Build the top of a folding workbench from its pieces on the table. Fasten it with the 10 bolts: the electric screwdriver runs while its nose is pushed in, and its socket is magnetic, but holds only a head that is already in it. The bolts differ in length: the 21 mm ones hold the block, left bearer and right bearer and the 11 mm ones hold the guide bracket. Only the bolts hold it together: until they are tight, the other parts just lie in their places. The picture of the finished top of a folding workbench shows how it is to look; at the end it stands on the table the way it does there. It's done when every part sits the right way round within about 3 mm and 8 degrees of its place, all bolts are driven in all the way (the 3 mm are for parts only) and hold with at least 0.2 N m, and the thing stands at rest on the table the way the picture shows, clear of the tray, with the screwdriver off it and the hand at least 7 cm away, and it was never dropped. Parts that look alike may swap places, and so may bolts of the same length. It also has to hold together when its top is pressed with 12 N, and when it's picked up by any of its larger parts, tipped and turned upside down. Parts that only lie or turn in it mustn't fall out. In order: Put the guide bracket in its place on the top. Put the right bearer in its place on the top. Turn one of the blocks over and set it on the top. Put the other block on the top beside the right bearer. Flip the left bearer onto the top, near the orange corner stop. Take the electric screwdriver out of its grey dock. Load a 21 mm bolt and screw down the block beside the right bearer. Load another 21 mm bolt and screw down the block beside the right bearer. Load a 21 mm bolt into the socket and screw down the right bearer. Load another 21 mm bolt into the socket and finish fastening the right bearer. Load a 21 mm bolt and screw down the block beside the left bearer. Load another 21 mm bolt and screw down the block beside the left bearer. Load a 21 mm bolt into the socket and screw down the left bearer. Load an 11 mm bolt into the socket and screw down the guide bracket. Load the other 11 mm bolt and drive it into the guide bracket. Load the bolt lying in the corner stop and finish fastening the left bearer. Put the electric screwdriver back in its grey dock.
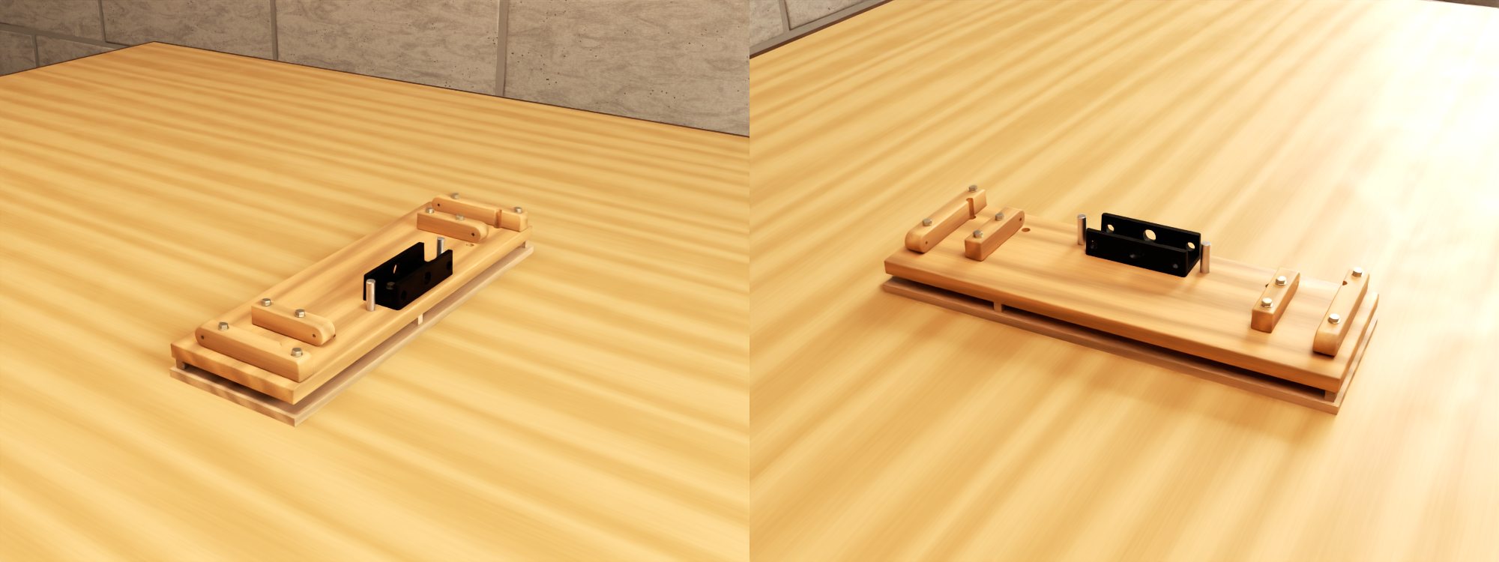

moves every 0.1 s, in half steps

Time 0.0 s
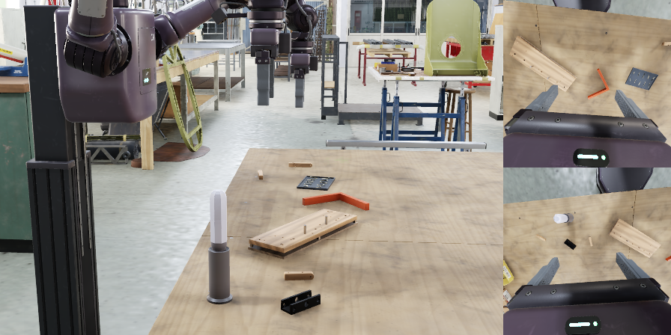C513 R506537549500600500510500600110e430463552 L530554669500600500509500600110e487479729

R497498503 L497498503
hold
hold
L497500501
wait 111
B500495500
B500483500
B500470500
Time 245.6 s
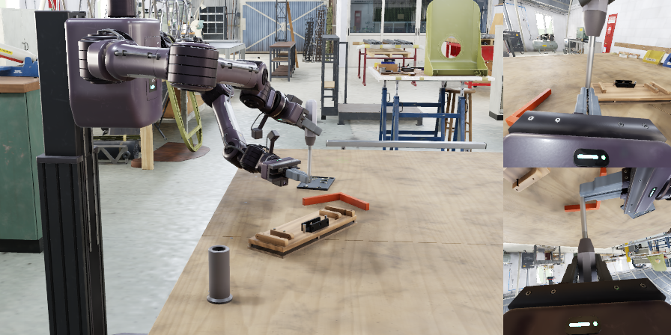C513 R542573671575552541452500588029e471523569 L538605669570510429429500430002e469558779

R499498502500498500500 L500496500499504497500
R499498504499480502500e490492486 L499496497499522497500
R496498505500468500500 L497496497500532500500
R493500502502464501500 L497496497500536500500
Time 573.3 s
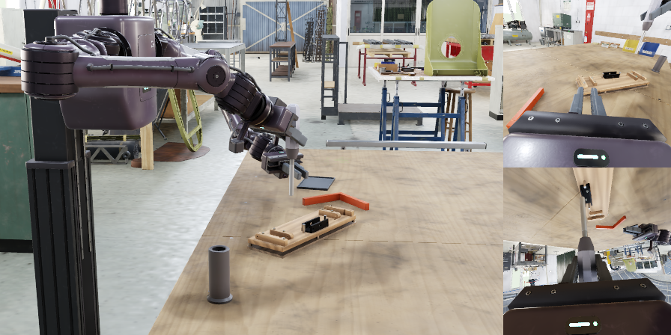C513 R525565598560554559430499572029e413521525 L534603673550519415414500449013e464537772

B500481501
hold
hold
hold
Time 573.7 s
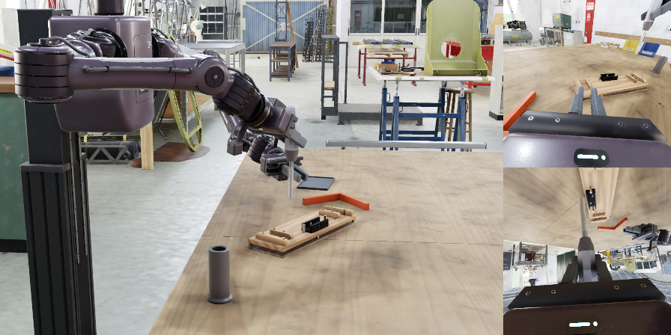C513 R524565592560554559430500571029e413521520 L533604667550518415414499449013e463537768

R497498495500500500500
hold
hold
R498498499
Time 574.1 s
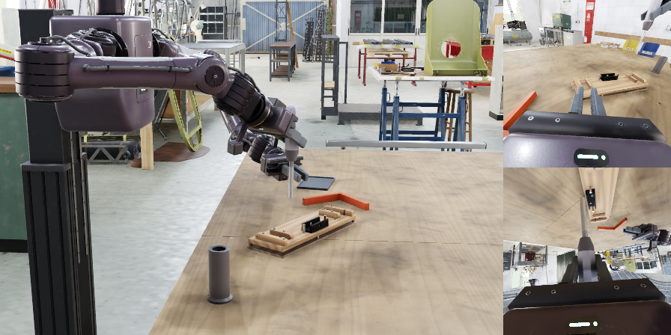C513 R524565592560554559430500571029e413521520 L533603667550519415414500449013e463537768

hold
hold
hold
hold
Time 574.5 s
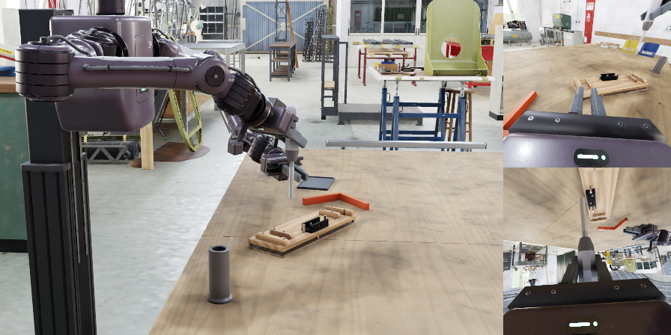C513 R524565592560554559430500571029e413521520 L533604667550518415414499449013e463537768

hold
hold
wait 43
L498498499499500502497
L505502497499498510507
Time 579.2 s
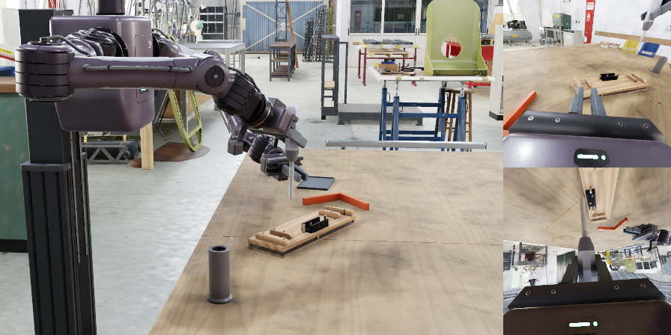C513 R524565592560554559430500571029e413521520 L533604667550519415414499449013e463537768

L512504495495494522500
L514506494492490539500
L513506493491486556500
L511504493491482564500
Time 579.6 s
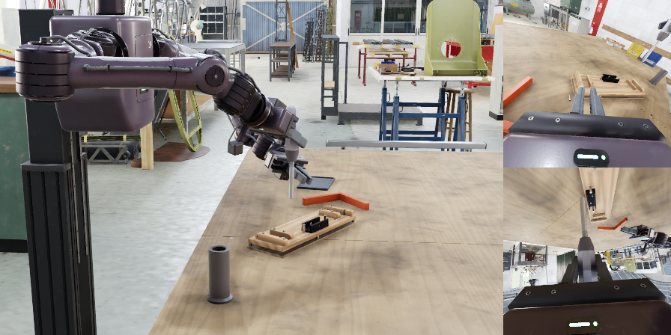C513 R524565592560554559430500571029e413521520 L536605665549529418422472444010e464536768

L508504494490476568500
L509504497489470570500
L509504497491468570500e520484489
L509504497492466567500
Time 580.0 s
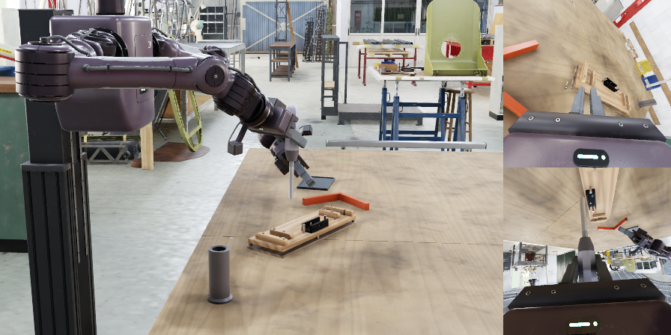C513 R524565592560554559430500571029e413521520 L539606664545549425461435435010e467533767

L510506495493462565500
L508506496493458565500
L509504497493454563500
L509504497496450560500e537490469
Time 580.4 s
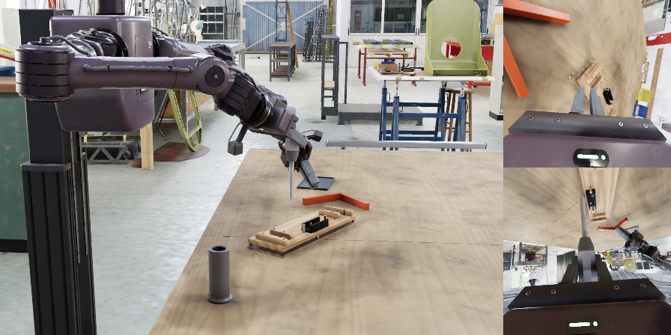C513 R524565592560554559430500571029e413521520 L541608663538566436519426435010e472532763

L508504496499450558500
L508504494499446556500
L508508494501444552500
L508506496502442549500
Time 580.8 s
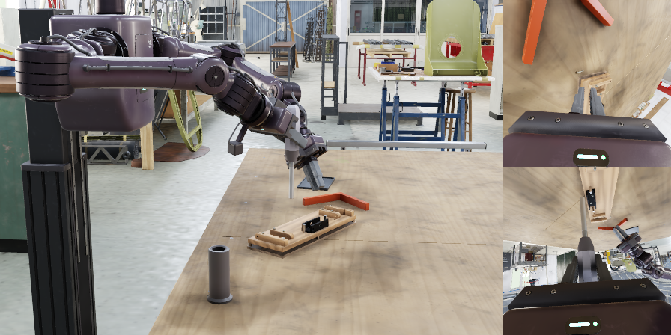C513 R524565592560554559430500571029e413521520 L544610661530581450570446454010e480531755

L508506496504438547500
L509506497505436544500e542498440
L509506497506436542500
L508508496509434538500
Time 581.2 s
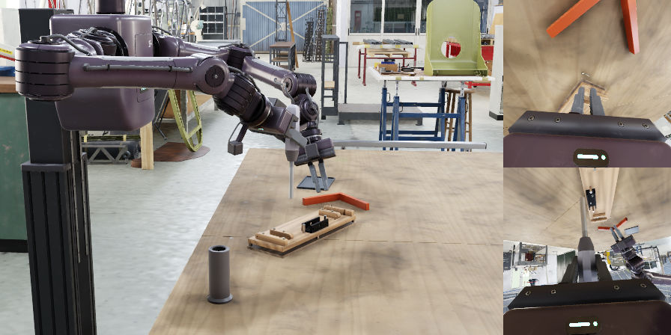C513 R524565592560554559430500571029e413521520 L546611660520592466597476495010e488531742

L506508495512432535500
L507508498513432531500
L507510498514430529500
L504512499515432526500e525494411
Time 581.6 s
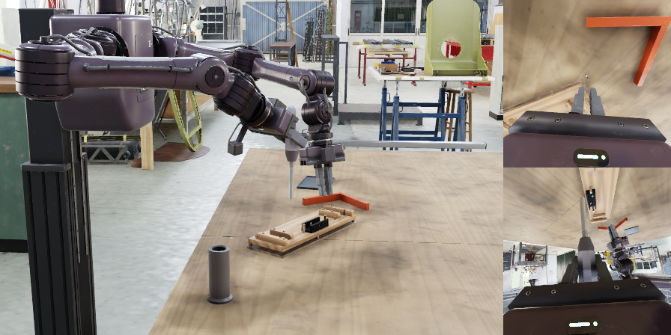C513 R524565592560554559430500571029e413521520 L548613659511598482592497538010e494532726

L504512499519434520500e523476406
L506510500518442516500e515472410
Re506500500 L504512499514456510500e508482421
L502516501507474504500
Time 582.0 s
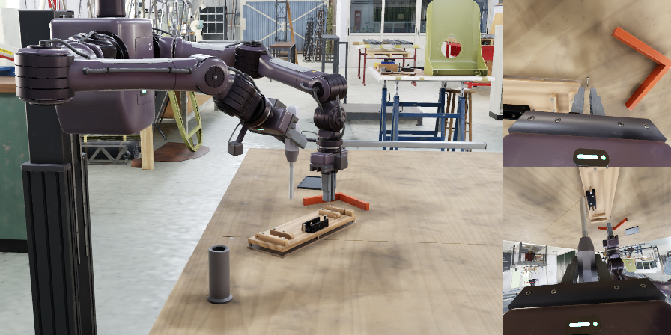C513 R524565591560554559430500571029e413522520 L550617658500600499562501578010e498527708

L499520502502490501500
L497516503e500504481
hold
hold
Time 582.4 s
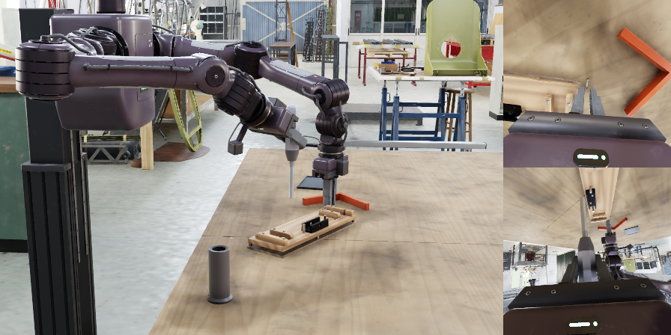C513 R524565592560554559430500571029e413520520 L550620658500600500558500581010e497528705

hold
hold
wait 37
L497498503500500500503
L497500503500504500500
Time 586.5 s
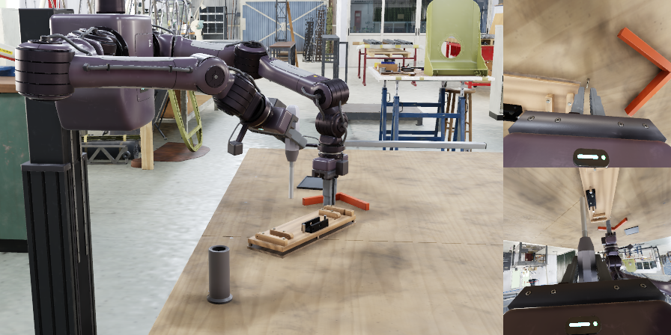C513 R524565592560554559430500571029e413520520 L550620658500600500558500581010e497528705

L495502503500510500500
L495506503500508500500e501496490
L497508503500504500496
L497508503
